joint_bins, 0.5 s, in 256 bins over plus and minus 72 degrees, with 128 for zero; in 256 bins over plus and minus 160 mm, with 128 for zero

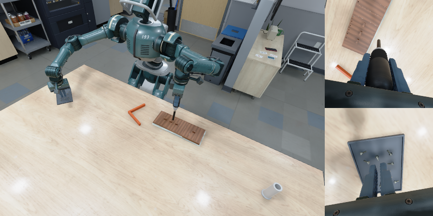R joints 73 37 -79 68 -108 94 -31, 549 -302 796, -9 -16 -98, 87 -49 0, 7. L joints 101 75 -78 95 -85 113 -53, 411 440 1035, 0 0 -100, 96 27 1, 33. Torso joints 327. Base. Camera 1007 639 1612, -64 -29 -71, -49 87 9

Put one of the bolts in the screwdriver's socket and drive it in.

127 128 128 127 128 127 127 20 128 128 128 128 128 128 128 0 128 128 128 128
